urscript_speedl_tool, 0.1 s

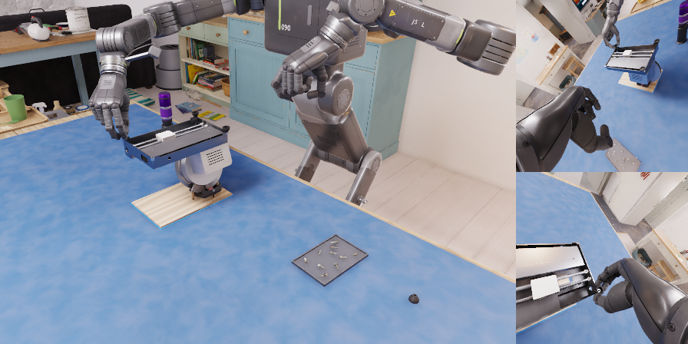R -329 413 940, 7 100 -1, -9 -1 -100, 12, tips 15 33 124, 24 60 125, 6 60 125, -10 42 57, -22 42 52. L 88 300 843, 0 100 1, 99 0 17, 19, tips 17 -23 106, 17 -71 107, 6 -44 74, -10 -40 66, -21 -39 60. Base. Camera 621, 0 49 87, 100 0 0

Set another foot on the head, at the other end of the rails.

speedl(in_tool([0.002, -0.003, 0.011, 0.00, 0.00, 0.00]), a=5) # right
rq_move(255) # right
set_thumb([0.000, 0.000, 0.000]) # right
set_index([0.000, 0.000, 0.000]) # right
set_middle([0.000, 0.000, 0.000]) # right
set_ring([0.000, 0.000, 0.000]) # right
set_little([0.000, 0.000, 0.000]) # right
speedl(in_tool([0.000, 0.000, 0.000, 0.00, 0.00, 0.00]), a=5) # left
rq_move(204) # left
set_thumb([0.000, 0.000, 0.000]) # left
set_index([0.000, 0.000, 0.000]) # left
set_middle([0.000, 0.000, 0.000]) # left
set_ring([0.000, 0.000, 0.000]) # left
set_little([0.000, 0.000, 0.000]) # left
set_base([0.000, 0.000, 0.00])
